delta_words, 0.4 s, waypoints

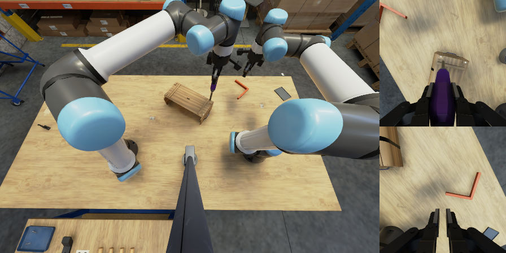R 336 579 582, -1 100 0, 57 1 82, 11. L 129 497 465, 1 100 -1, -33 -1 -94, 28. Camera 839, 0 93 38, 100 0 0

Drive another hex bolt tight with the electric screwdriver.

R right 0 L down 2 tipaway 0 close 28
